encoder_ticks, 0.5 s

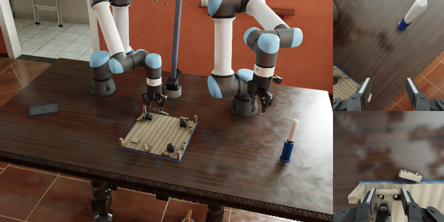R joints 45 5 133 138 90 50, 245 -41 54, 0 1 -100, 8 100 1, 46. L joints -26 -13 109 96 90 -76, 469 469 296, -1 0 -100, 77 64 -1, 63. Camera 1724 401 1075, -80 -20 -56, -25 97 1
2564,2107,3563,3622,3070,2616,46,1754,1896,3292,3138,3073,1183,63

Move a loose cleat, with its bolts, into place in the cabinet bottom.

2566,2119,3566,3638,3070,2617,34,1754,1896,3292,3138,3073,1183,63
